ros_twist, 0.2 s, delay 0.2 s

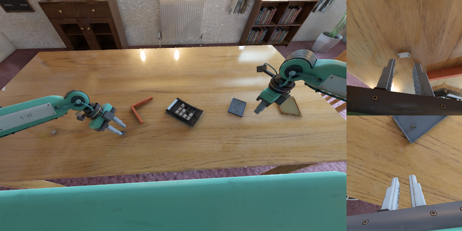R 455 -388 133, 0 0 -100, 53 -85 0, 18. L 447 223 37, -14 -52 -85, 96 -28 1, 31. Base. Head -3 54. Camera 127 -4 573, 58 -3 -81, -5 -100 0

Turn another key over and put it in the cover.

right_twist: {linear: {x: 0.000, y: 0.000, z: 0.000}, angular: {x: 0.00, y: 0.00, z: 0.00}}
right_gripper: {position: 0.018}
left_twist: {linear: {x: -0.003, y: -0.003, z: 0.001}, angular: {x: 0.48, y: -0.41, z: -1.28}}
left_gripper: {position: 0.029}
cmd_vel: {linear: {x: 0.000, y: 0.000}, angular: {z: 0.00}}
head: {pan: 0.00, tilt: 0.00}
